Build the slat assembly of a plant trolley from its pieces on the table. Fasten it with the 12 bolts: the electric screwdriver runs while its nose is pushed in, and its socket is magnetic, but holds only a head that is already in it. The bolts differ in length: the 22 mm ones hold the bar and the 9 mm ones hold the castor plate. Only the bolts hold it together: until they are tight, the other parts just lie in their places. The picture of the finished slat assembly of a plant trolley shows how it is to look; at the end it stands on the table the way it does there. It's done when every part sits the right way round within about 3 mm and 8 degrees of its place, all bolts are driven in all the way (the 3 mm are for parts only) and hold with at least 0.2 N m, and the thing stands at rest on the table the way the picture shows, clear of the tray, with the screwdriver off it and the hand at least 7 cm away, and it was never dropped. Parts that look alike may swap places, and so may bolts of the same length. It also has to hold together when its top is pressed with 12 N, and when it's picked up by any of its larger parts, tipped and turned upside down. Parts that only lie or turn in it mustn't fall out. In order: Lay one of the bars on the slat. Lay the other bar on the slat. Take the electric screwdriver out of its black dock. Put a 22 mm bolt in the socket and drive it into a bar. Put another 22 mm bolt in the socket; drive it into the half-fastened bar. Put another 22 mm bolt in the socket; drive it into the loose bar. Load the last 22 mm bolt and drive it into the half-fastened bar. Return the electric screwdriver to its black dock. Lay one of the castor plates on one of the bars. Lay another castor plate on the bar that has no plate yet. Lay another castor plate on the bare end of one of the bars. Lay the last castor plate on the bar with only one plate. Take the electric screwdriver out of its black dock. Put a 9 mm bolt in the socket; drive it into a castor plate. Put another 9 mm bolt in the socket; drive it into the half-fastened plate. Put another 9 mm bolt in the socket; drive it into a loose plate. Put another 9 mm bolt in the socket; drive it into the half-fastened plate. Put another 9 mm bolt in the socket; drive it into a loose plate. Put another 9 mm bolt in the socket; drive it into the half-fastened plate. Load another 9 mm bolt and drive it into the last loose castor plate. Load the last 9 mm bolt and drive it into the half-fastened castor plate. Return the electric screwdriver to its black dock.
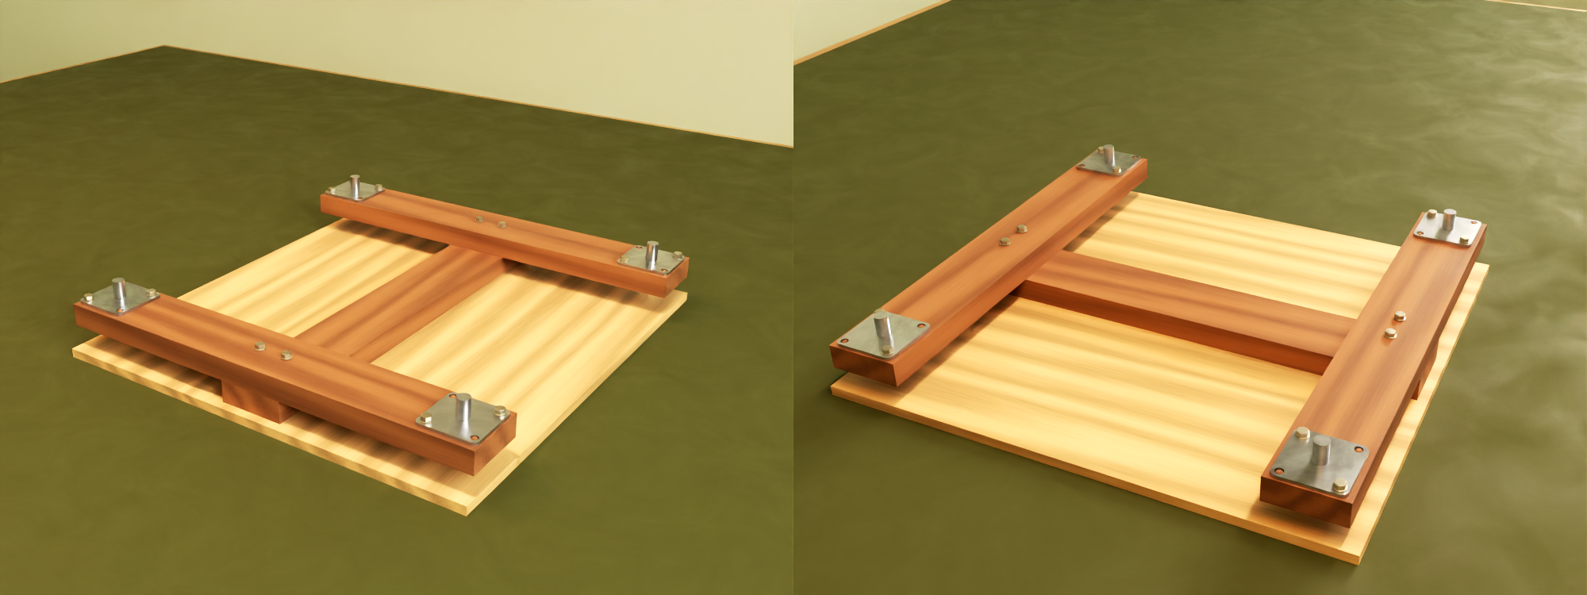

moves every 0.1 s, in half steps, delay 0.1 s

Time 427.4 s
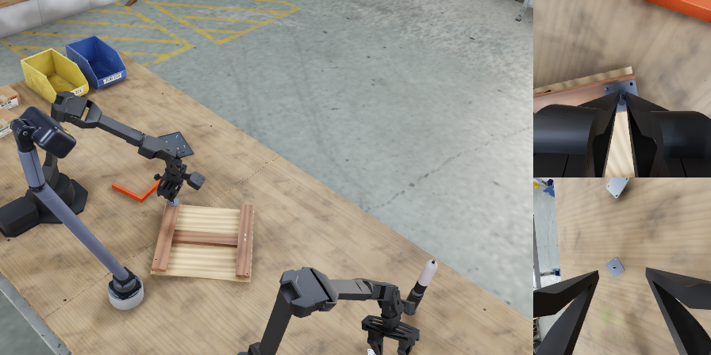C543 R613816410516589456438543565054 L450825551502600498526501597006

R493480585581568503500
R499494574565554504500
R505508554545540504500
R508518534528526501500
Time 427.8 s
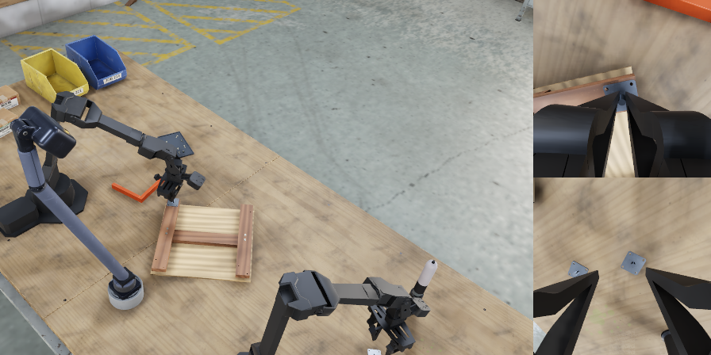C543 R610817422501600492466508594054 L450825551502600498526501597007

R508524520
R504520507
R501514501
R501506499
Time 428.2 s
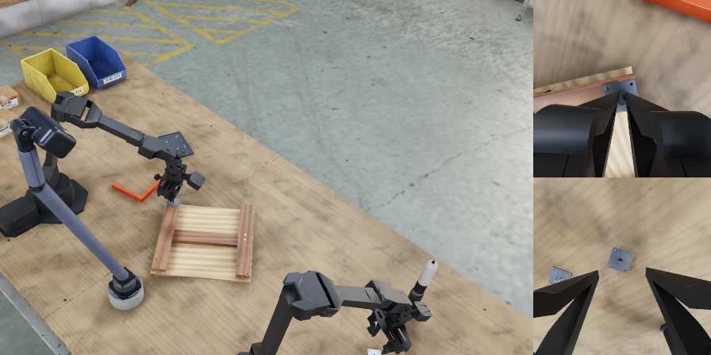C543 R610821425500600500473500596054 L450825551502600498526501597007

hold
hold
hold
hold
hold
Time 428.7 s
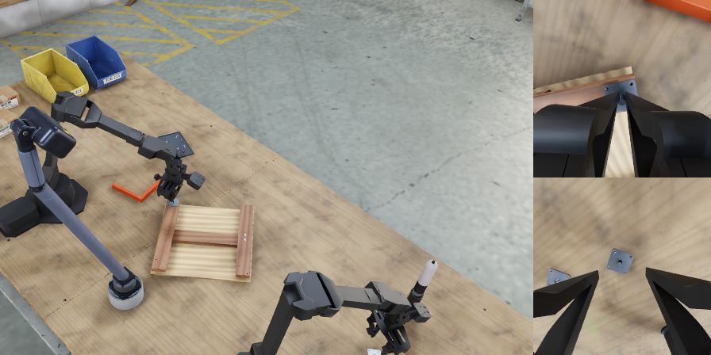C543 R610822425500600500473499596054 L450825551502600498526501597006

hold
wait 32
L500500503500498500514
hold
hold
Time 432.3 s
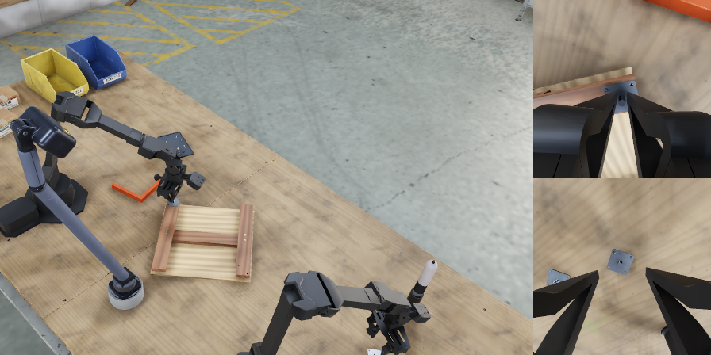C543 R610822425500600500473499596054 L450825551502600498526501597015

hold
R504494499503502497466
R506496500501500499500 L506484503500498497500
R504502501501496499500 L511470503500498492500
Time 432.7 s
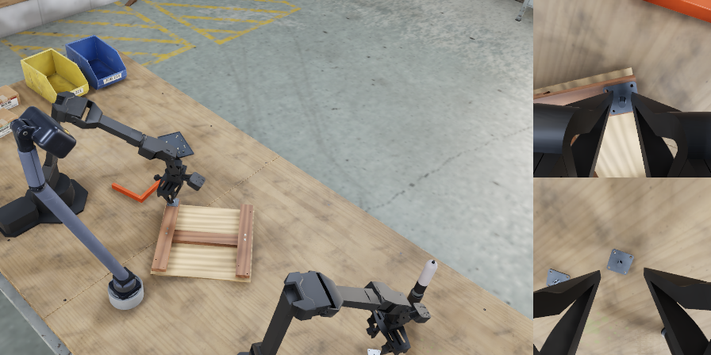C543 R610822425500600501474499597041 L450825551501600498526501597020

R506510500501492499500 L516458502
R508518500500490497500 L518450502500498489500
R509530497500488497500 L518436505
R507538496500488497500 L517424506
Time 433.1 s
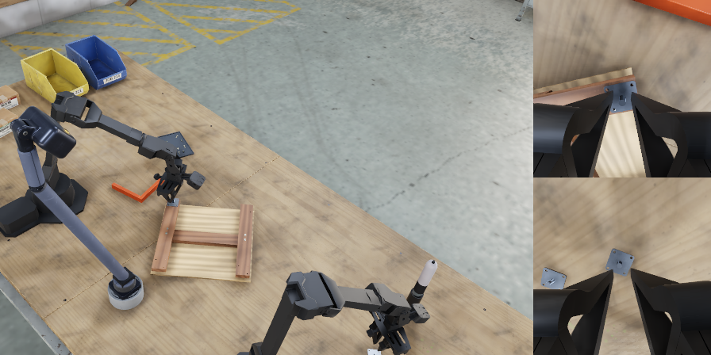C543 R610825425500600501469499595020 L450823551501600498526501597020

R507540493501488499500 L512410513500496489500
R506538492501492499500 L507400524500492489500
R504530493501494499500 L489400541500486492500
R504522496 L469406560500476494500
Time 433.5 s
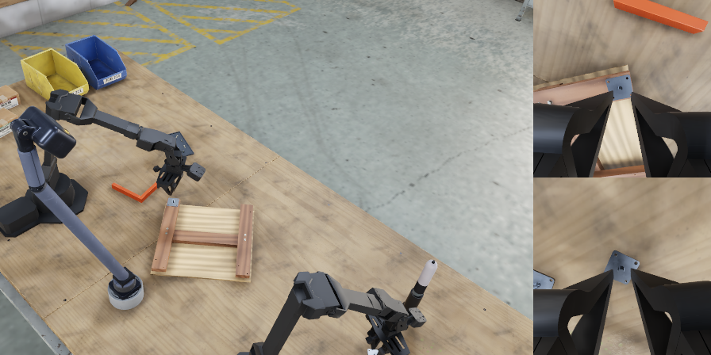C543 R611832425500600501463499593020 L449813554502600498523501597020

R504512499 L448414578500466494500
R503506500500500497480 L429422591500458494500
L412430596501452496500
R501498499 L405436597500448497500
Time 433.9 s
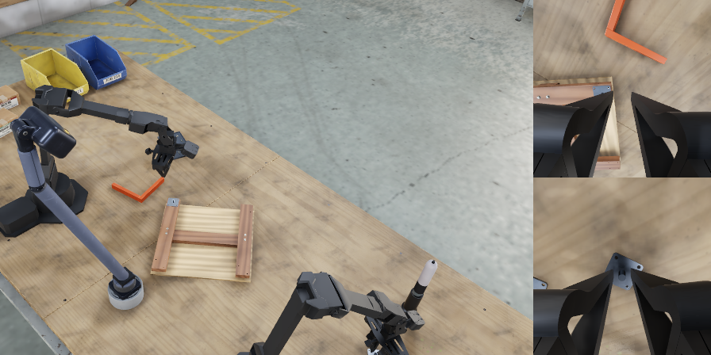C543 R611834424500600501463499593016 L441804565502600498507502600021

R504494501503502497500 L399440591500446497500
R507488502501502496500 L392446584500444497500
R508486503 L384452576500444497500
L377456566501442499500
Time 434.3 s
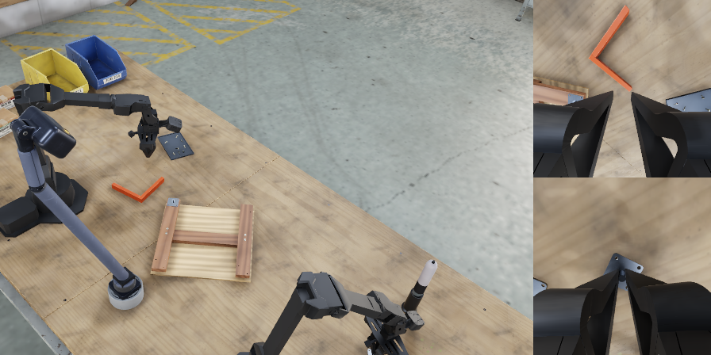C543 R611834424500600501463499593007 L425796579502600499477502597021

L382462553501446499500
R508486503503500494500 L390468539501450499500
L413474525503460497500
L437482516503472497500
